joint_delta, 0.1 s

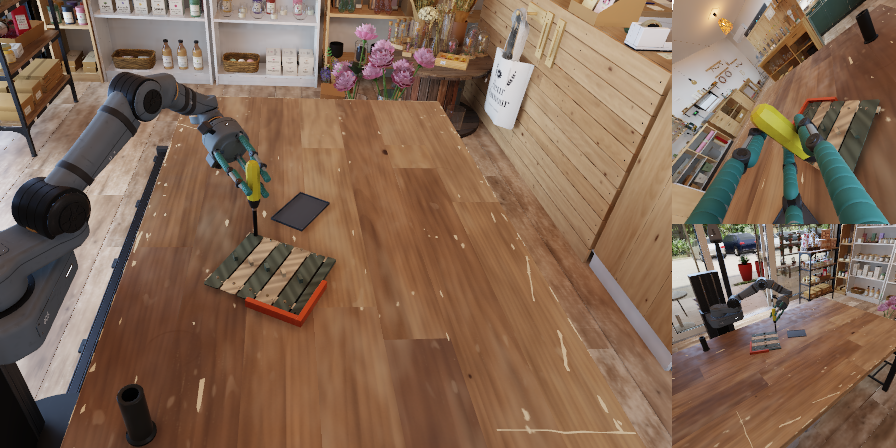R joints -51 -8 55 71 -108 130 -93, 543 270 162, 49 -84 -24, -86 -51 -1, 45. Torso joints 585. Base. Camera 590 -722 802, 11 79 -60, 99 -9 6

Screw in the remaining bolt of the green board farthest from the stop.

R503500513494509495509485 T499
